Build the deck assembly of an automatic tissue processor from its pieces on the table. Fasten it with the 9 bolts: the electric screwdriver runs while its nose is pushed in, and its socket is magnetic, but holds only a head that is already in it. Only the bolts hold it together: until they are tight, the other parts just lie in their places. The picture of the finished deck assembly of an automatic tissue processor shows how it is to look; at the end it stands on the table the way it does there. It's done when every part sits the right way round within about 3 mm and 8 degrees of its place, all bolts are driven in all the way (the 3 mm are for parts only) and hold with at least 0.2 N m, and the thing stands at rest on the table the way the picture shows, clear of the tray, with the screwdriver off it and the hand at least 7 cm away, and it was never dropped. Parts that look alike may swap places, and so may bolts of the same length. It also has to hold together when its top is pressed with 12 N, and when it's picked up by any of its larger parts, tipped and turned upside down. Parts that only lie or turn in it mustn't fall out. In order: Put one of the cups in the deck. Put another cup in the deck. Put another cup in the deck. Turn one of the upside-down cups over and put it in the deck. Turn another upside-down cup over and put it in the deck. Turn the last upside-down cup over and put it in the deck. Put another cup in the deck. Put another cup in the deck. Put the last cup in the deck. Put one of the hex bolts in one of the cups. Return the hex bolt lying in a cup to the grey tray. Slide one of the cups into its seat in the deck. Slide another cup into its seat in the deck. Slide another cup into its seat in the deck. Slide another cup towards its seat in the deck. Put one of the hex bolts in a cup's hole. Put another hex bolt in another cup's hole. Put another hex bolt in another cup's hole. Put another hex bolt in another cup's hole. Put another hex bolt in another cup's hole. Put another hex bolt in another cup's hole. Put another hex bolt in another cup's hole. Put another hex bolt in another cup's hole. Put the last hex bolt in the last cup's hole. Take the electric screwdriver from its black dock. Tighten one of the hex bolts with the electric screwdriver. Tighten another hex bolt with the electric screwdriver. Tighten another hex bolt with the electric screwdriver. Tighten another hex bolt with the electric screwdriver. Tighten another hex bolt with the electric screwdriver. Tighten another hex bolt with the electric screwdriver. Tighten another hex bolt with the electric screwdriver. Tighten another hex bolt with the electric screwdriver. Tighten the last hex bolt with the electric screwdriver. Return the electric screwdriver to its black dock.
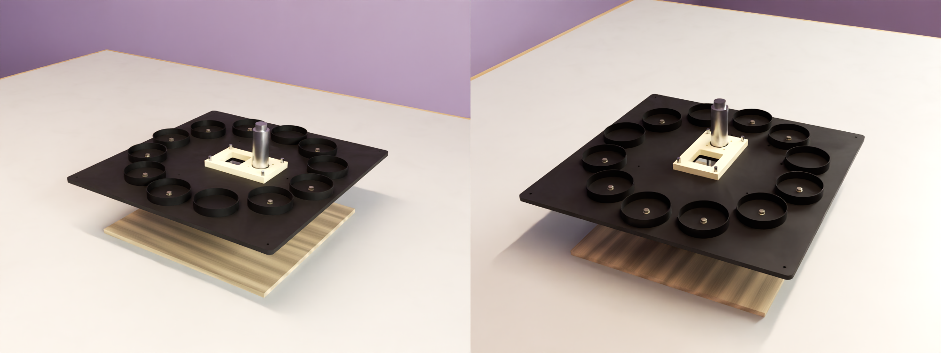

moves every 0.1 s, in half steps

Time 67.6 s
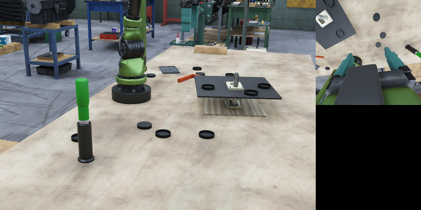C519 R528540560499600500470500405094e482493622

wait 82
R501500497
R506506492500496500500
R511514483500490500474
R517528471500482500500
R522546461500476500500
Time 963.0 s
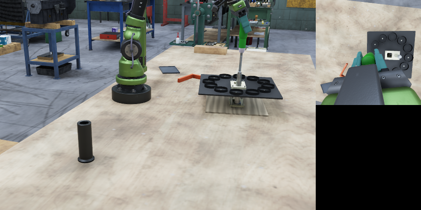C519 R595553645545589503504502400037e492494634

R500506500498500501500
R500506500
R500506500
R500506500
R500510500
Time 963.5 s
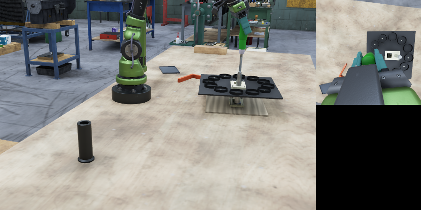C519 R595554645545589502504501400037e493495635

R500512500
R500512500
R498512501
R499512503
R501512502
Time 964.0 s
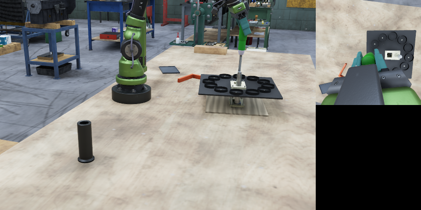C519 R595555645544590502504500400037e493495635

hold
hold
R499512503503500501500
hold
hold
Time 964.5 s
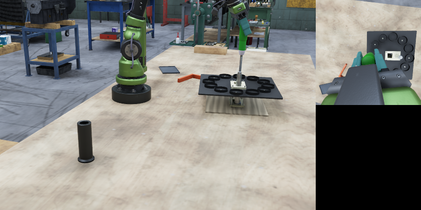C519 R596555644546589503504501400037e493494634

R500514500
hold
R501514504
hold
hold
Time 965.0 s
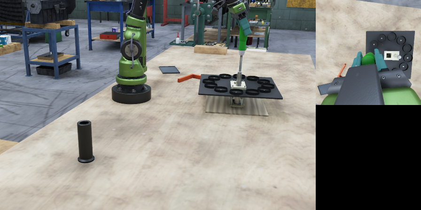C519 R595555644544590501504500400037e493495635

hold
hold
R500514500
hold
hold
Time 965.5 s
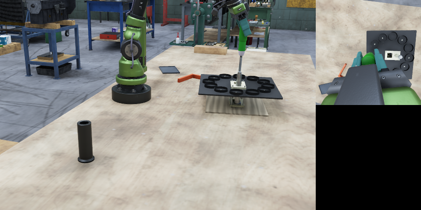C519 R595556645544590503504501400037e493495634

hold
hold
R500510500
R500512500
R498512501
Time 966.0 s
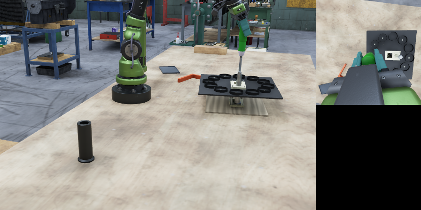C519 R595556645544590503504501400037e493495634

hold
hold
hold
R500510500
hold
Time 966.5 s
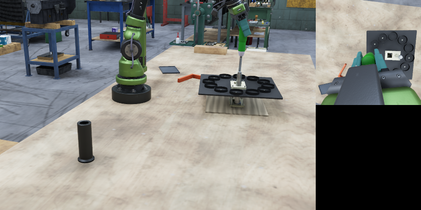C519 R595556645545589503504501400037e493494634

hold
hold
hold
hold
hold
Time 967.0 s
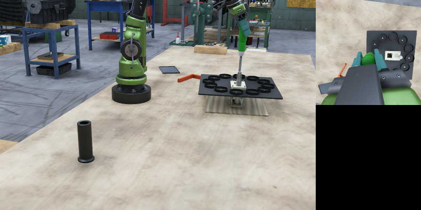C519 R595556645545589503505501400037e493495634

R500510500
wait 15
R500508500
R499504503
R499500503500496500500
R499500503500490500500
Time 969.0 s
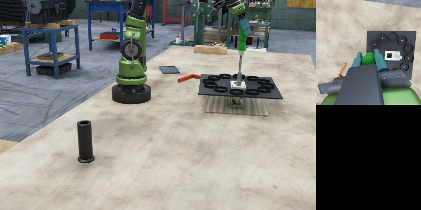C519 R595555645545589503507500400037e492494634

R499498503
R500496500
R500488500503498501500
R500478500
R496472501
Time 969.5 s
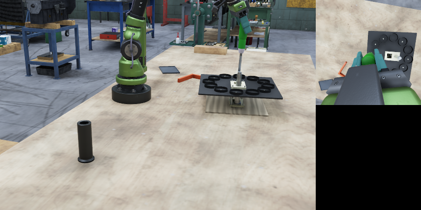C519 R595553645544590506510501400037e492494634

R489474499500502500500
R474478498
R457486498500504500500
R446496497500506500500
R444504498498506501500
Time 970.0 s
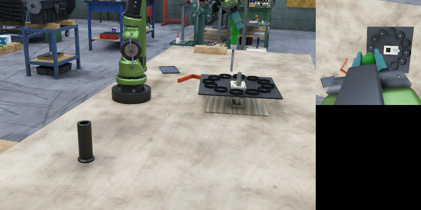C519 R586549645545589504506502400037e483493634

R457510498
R473512501500502500500
R487512500
R498508501
R500506500
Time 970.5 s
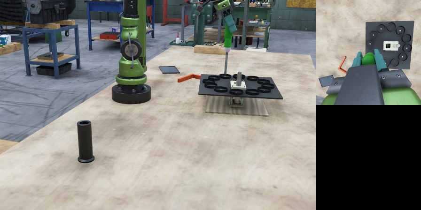C519 R580552644545589503504501400037e477492633

hold
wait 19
R500500500
R502502499
R502504499
R499506498
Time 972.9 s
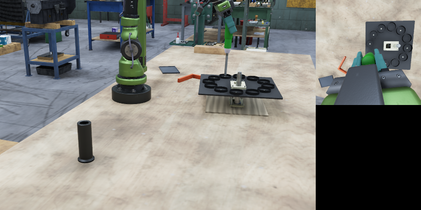C519 R580553644545590503504501400037e478492633

R499506498498500501500
R500506500
R500508500
R500510500
R500512500
